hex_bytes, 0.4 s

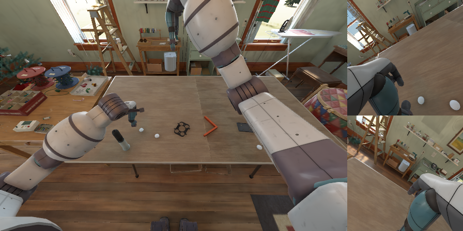R -3 197 634, 0 100 0, 0 0 100, 85, tips 21 -14 152, 21 129 153, 9 54 93. L -230 546 428, 0 100 -1, 19 -1 -98, 25, tips 24 -27 134, 25 -90 135, 9 -54 93. Base. Head 0 50. Camera 1493, 0 77 64, 100 0 0

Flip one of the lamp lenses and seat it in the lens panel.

800800800800800800484800800800800800800800800800ACE91BB7280A80577DC99800800800800800800800800800800800800800800
